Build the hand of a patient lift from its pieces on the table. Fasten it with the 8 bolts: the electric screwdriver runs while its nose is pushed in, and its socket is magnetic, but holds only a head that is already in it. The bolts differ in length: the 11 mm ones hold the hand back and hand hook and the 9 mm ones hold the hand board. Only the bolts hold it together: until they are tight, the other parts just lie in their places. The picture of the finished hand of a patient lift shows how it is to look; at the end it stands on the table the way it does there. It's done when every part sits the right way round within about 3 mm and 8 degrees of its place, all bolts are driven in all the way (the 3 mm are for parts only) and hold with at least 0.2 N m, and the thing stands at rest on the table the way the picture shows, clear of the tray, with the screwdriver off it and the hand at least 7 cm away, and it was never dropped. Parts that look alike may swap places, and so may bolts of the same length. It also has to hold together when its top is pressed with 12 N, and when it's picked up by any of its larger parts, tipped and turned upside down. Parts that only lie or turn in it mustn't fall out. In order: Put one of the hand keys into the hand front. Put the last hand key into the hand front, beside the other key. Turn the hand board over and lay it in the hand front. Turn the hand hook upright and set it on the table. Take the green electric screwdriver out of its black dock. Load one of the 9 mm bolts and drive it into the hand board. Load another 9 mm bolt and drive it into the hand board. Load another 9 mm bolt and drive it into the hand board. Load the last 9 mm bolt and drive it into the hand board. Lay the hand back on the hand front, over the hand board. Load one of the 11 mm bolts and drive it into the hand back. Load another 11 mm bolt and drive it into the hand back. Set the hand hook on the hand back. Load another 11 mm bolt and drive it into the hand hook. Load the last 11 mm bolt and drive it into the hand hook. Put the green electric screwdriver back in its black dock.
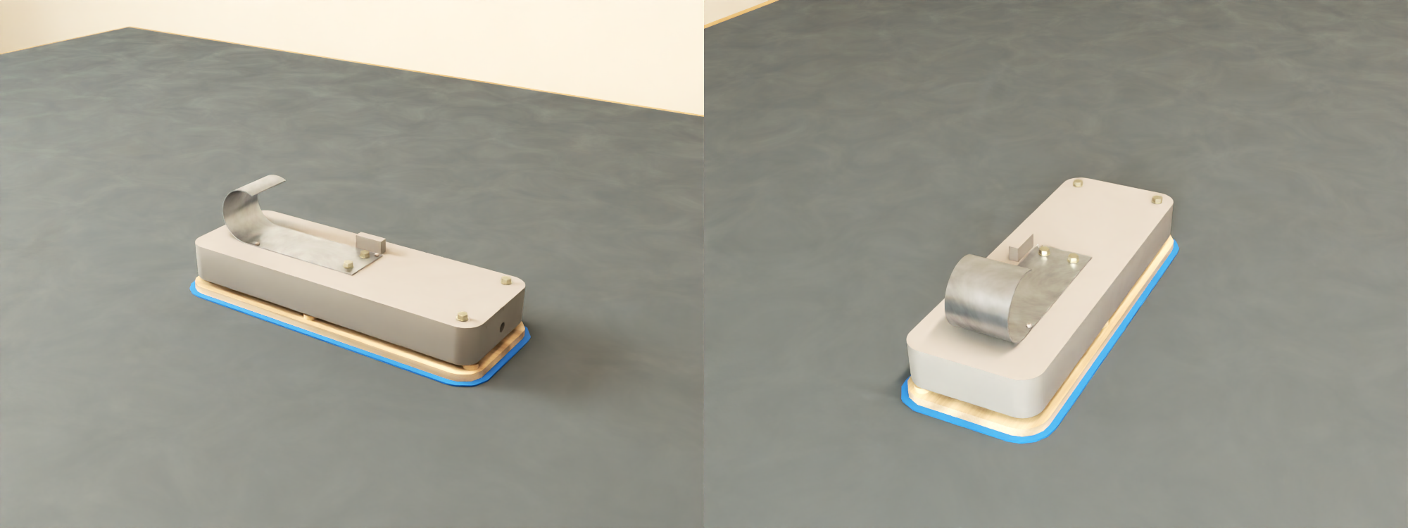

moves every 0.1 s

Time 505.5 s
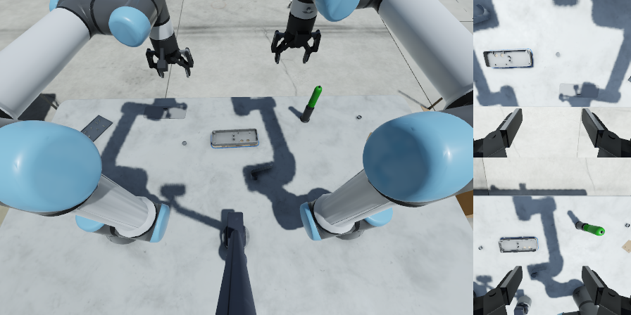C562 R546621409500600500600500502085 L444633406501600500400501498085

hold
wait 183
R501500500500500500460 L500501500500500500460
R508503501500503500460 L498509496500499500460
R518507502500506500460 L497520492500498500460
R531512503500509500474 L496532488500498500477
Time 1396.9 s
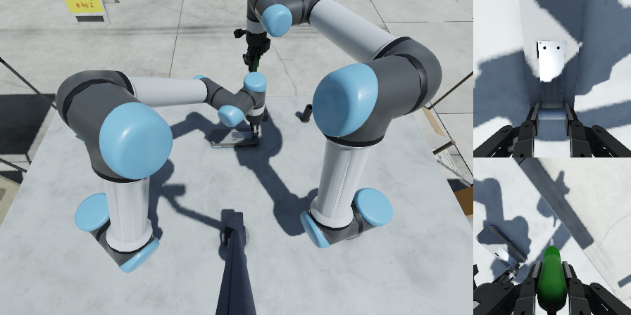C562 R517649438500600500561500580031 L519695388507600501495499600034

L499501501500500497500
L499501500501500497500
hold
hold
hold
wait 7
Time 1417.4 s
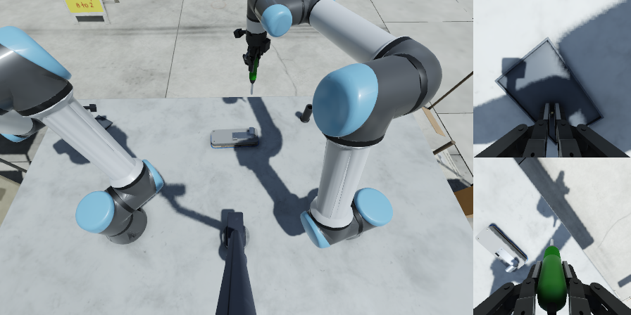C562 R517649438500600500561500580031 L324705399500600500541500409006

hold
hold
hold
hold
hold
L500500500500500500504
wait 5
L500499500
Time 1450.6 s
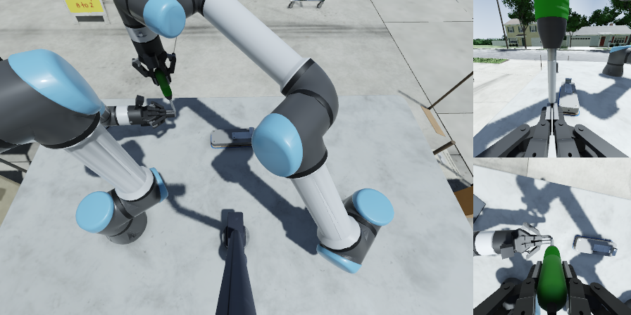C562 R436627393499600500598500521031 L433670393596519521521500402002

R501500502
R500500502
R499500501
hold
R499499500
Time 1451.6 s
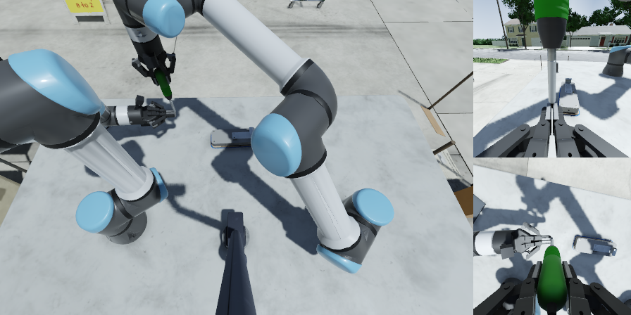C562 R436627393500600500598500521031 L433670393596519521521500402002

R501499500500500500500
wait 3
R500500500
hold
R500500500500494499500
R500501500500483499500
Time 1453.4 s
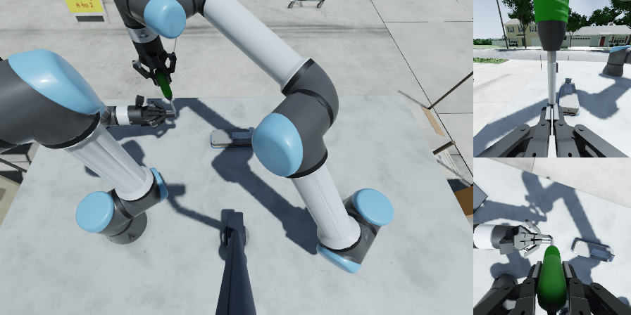C562 R436627393499600500597501525031 L433670393596519521521500402002

R501499500500532499500
R501500500500532499500
R501500500500532499500 L500500500
R500499500500532499500
R500499500500516499500
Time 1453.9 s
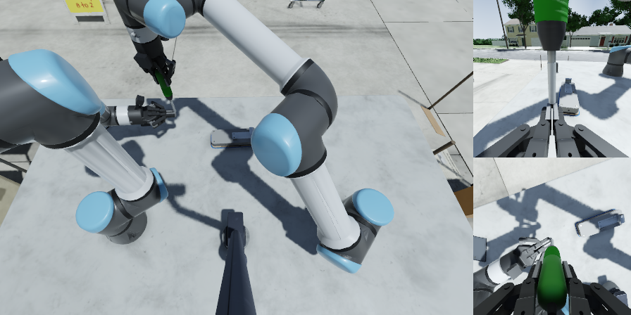C562 R436627394500600500595500468031 L434670393596519521521500402002

R500499500500487500500
R500499500500467500500
R500499500500460500500
R500499500500468500500
R500498500500485500500
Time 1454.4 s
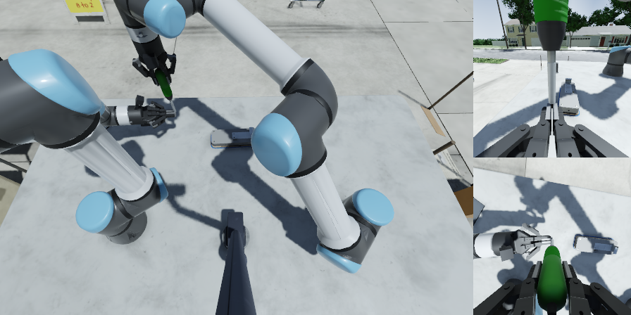C562 R436627394500600500598500520031 L433670393596519521521500402002

hold
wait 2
R501498500
hold
hold
R500498500
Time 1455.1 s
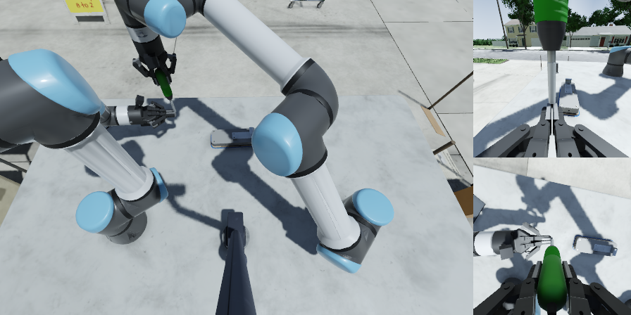C562 R436627394500600500598500521031 L433669393596519521521500402002

hold
hold
R500499500
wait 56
L500501500500500500514
hold
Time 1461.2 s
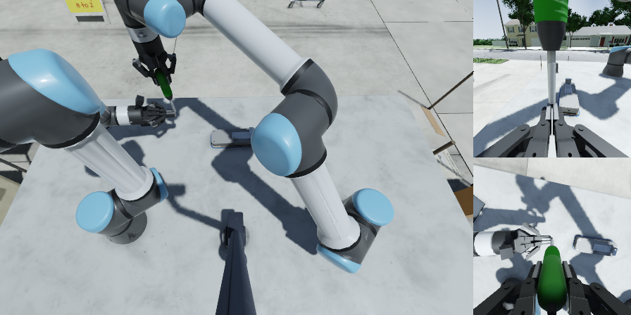C562 R436627394500600500598500521031 L433670393596519521521500402014

hold
L500500500500500500487
hold
hold
R500499499
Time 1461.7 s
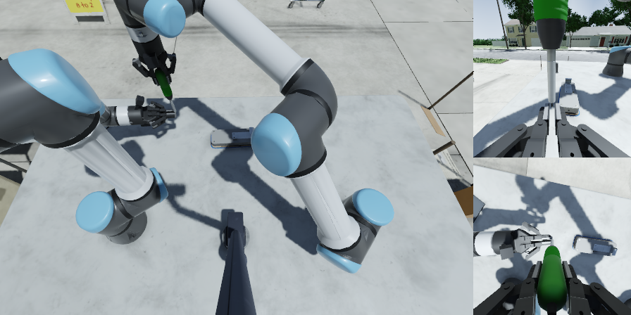C562 R436627394500600500598500521031 L433670393596519521521500402008

R501496499
R501492499
R500490500
R499492500
R504493500500499500500
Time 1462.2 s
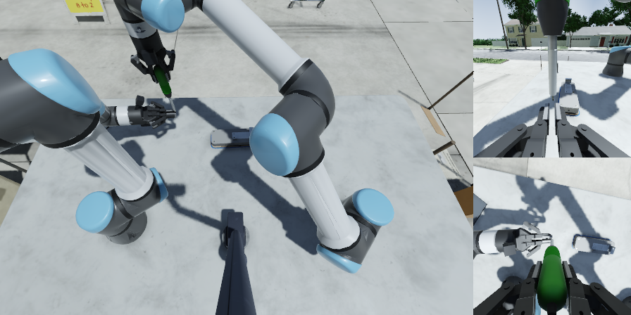C562 R436624393500600500598500521031 L433670393596519521521500402008

R511493500500497500500
R523498499500494500500 L493498498
R534508495500491500500 L486496497500501500500
R542514493501488501500 L494498496500508502500
R547515492501487500500 L510502495501517505500
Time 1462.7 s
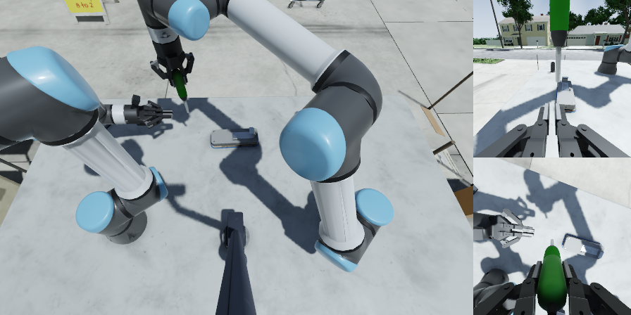C562 R453627391499600500593501536031 L431669391597521514514501401008

R548515491500487500500 L529507495501523507500
R550515491500487500500 L543510496502527509500
R548515491500487500500 L548513498502529510500
R548516492500487499500 L550514500503529510500
R546516492500487499500 L550513501504527510500
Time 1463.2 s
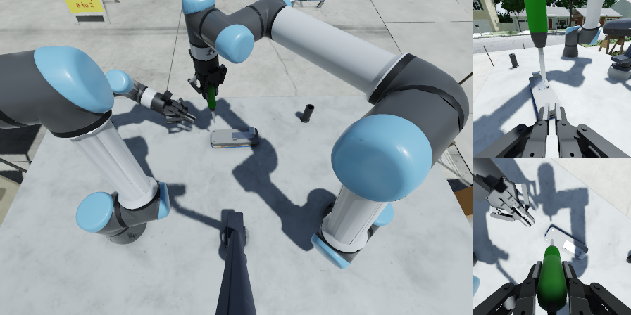C562 R479637387499600500582501558031 L455675390587537467463503407008

R546516492500487499500 L551511501505528510500
R542519493500487500500 L550511501506527510500
R536523494500487500500 L548513500506526509500
R523526496501489499500 L545517499507526509500
R508527499500493499500 L537521498508524508500
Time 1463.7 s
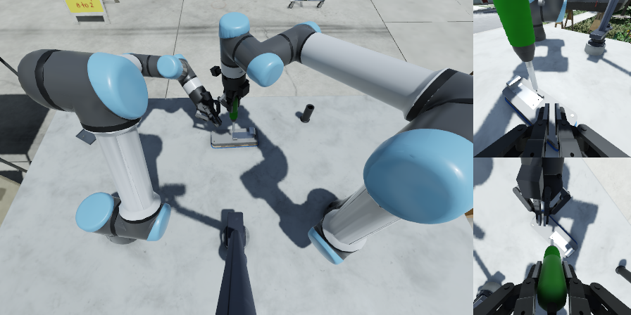C562 R497649384499600500566500575031 L481683390552556436422501438008

R500524501500497499500 L523523498506517506500
R499519501500499500500 L510525499504509503500
R499510500 L501523500502503501500
L499519500
L500511500
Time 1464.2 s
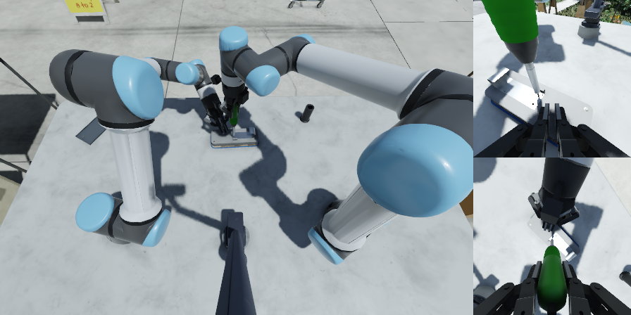C562 R496657384499600500565500576031 L485695389541561432414500449008

L500503500
R500499500 L500500500
hold
hold
hold
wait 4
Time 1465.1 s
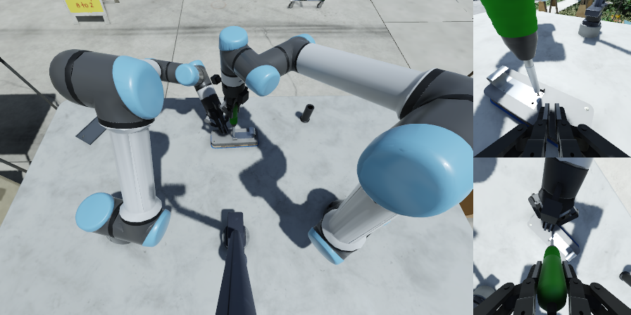C562 R496656384499600500565500576031 L485695389541562433414501448008

hold
hold
hold
hold
hold
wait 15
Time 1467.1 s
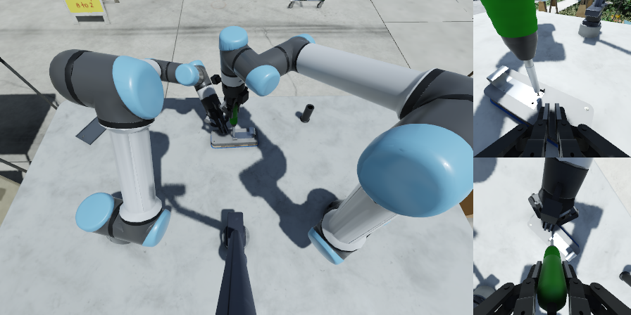C562 R496656384499600500565500576031 L485695389541562433414501448008

hold
hold
hold
hold
hold
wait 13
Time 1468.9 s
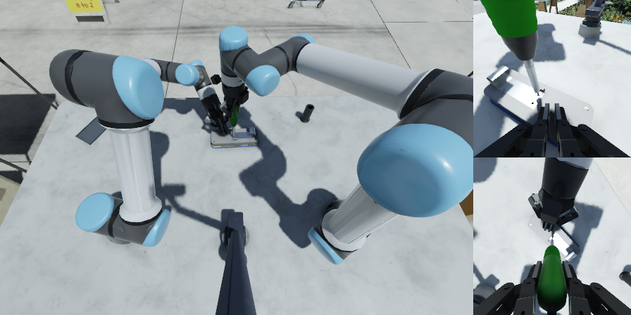C562 R496656384499600500565500576031 L485695389541562433414501448008

hold
hold
hold
hold
hold
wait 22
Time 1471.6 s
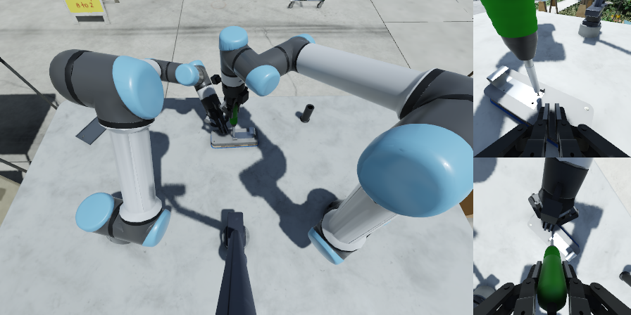C562 R496656384499600500565500576031 L485695389541562433414501448008

hold
hold
hold
hold
hold
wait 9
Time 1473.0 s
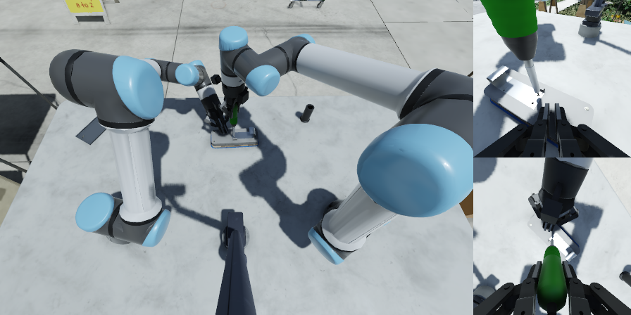C562 R496656384499600500565500576031 L485695389541562433414501448008

hold
hold
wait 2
R501501500
R501502501
R500503501
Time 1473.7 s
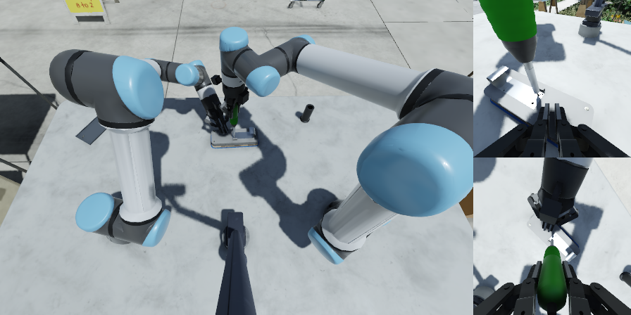C562 R497657384499600500565500576031 L485695389541562433414501448008

hold
R500502500
R500502500
R500502500
R500499500
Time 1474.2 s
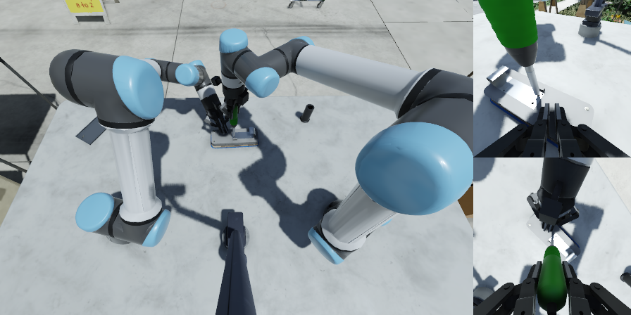C562 R497658384499600500565500576031 L485695389541562433414501448008

hold
hold
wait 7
R500497500
hold
R500499500
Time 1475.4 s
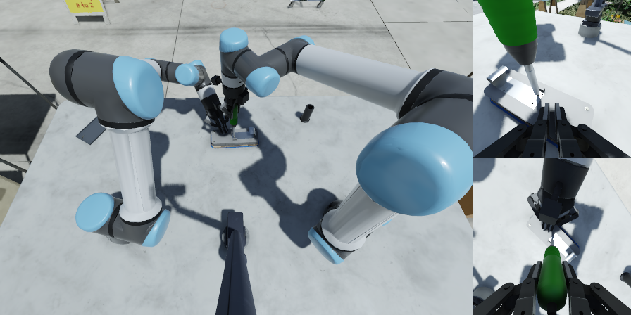C562 R497658384499600500565500576031 L485695389541562433414501448008

R500502500
R500502500
R500502500
R500499500
hold
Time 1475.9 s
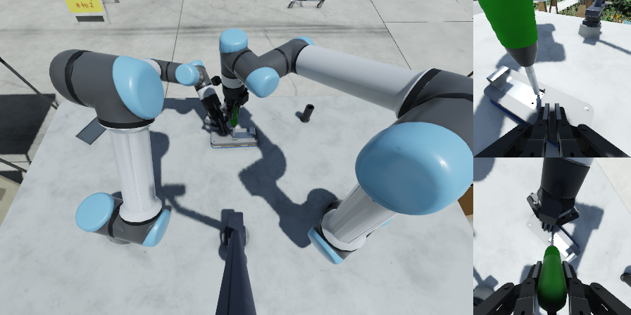C562 R497658384499600500565500576031 L485695389541562433414501448008

hold
hold
hold
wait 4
R500497500
R501496500
